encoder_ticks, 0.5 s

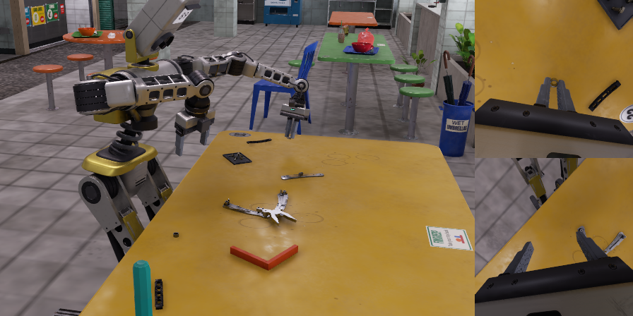R joints 115 58 -105 116 -56 89 -106, 332 -193 238, -26 21 -94, 32 94 12, 85. L joints 93 77 -114 61 -66 82 -121, 371 558 68, -9 -27 -96, -98 17 4, 15. Torso joints 364. Base. Camera 1096 -1511 747, -40 85 -34, 90 43 1
3356,2707,858,3363,1412,3061,840,85,3105,2928,752,2742,1300,2983,676,15,364,0,0,2048

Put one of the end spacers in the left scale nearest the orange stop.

3178,2605,862,3228,1589,2873,991,64,3016,2891,818,2806,1536,3041,824,0,371,0,0,2048
